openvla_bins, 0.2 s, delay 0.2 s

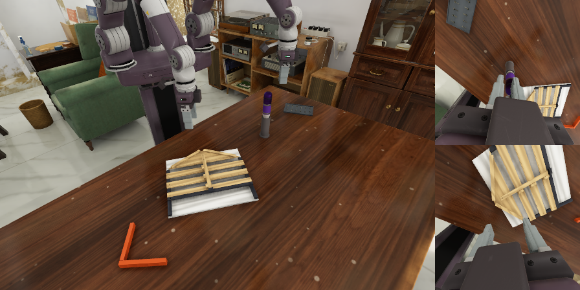R -97 -91 845, 5 79 62, -11 62 -78, 62. L 265 -266 938, 6 78 62, -9 63 -77, 18. Base. Camera 1423, -5 -78 -63

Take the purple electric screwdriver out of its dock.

137 108 120 131 153 149 167 128 128 128 128 128 128 48 128 128 128
